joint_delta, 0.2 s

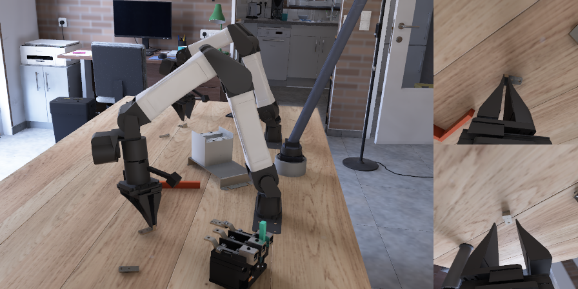R joints -13 22 95 53 93 11, 415 -383 805, 16 -9 -98, 41 91 -2, 39. L joints -17 18 107 60 98 -61, 324 447 788, -12 11 -99, 69 73 -1, 7. Camera 65 1336 1302, 12 -94 -33, -99 -14 3

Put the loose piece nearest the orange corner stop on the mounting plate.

R500500500500500500501 L502487483527497527493
